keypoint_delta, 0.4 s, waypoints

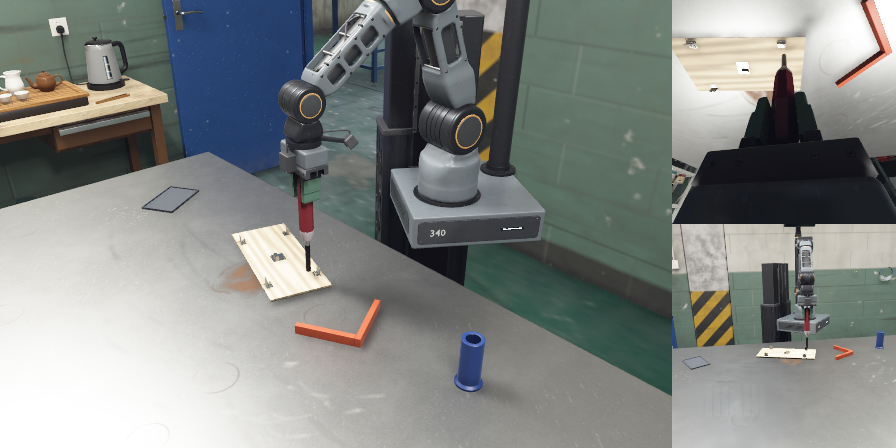R -69 503 1090, 0 100 0, 56 0 -83, 28. Base. Camera 1477, -1 47 88, 100 2 0

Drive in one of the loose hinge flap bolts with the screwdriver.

R500509500516500476484500524 B500500500
